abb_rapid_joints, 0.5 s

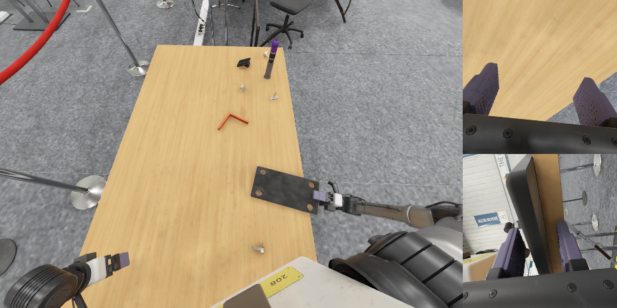R joints -32 65 -39 79 19 74 -80, 165 -426 766, 63 78 0, 0 0 -100, 40. L joints -26 61 11 143 61 -100 42, 252 370 945, 0 0 -100, 0 100 0, 94. Torso joints 387. Base. Head -24 66. Camera 215 -24 1513, 37 -16 -91, -40 -92 0
T_ROB_R: MoveAbsJ [-31.8,64.6,-39.4,79.3,18.9,74.4,-79.7], vmax, fine, tool0;
T_ROB_R: g_MoveTo 40.3;
T_ROB_L: MoveAbsJ [-25.9,61.4,10.8,143.4,60.8,-100.4,41.6], vmax, fine, tool0;
T_ROB_L: g_MoveTo 94.0;
Set_torso [387.1];
Set_base [0.0,0.0,0.0];
Set_head [-23.7,65.9];

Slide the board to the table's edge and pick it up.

T_ROB_R: MoveAbsJ [-31.8,64.5,-39.4,79.2,18.8,74.4,-79.6], vmax, fine, tool0;
T_ROB_R: g_MoveTo 0.3;
Set_base [-0.1,0.0,0.0];
